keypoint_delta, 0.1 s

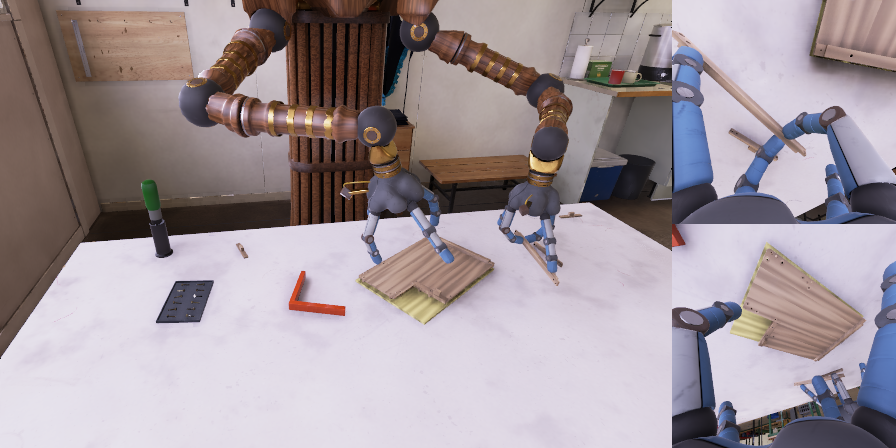R 174 481 818, 32 94 7, 82 -32 48, 151, tips 0 -89 179, 146 0 157, 0 82 179, -142 0 161. L 525 575 955, 0 100 0, -99 0 -14, 3, tips 0 11 162, 134 0 167, 0 -12 162, -120 0 175. Base. Camera 629, 1 48 88, 100 -1 0

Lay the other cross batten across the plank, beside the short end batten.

R449474519553502535518466483t500508500i499500501m500488500r495500495 L480480493504500502495501500t500492493i492500505m500514489r502500500 B500500500
